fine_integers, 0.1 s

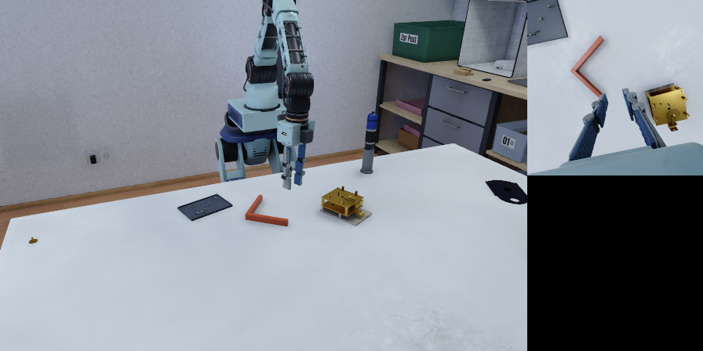R 573 -107 121, 2 -5 -100, -38 92 -5, 36. Base. Camera 1583 -574 663, -85 31 -43, 35 94 -1
57290,-10682,12054,-6073,30746,-852,3570,0,0,0

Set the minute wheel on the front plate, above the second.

55614,-15374,12105,-5894,30818,-671,3570,0,-9,0
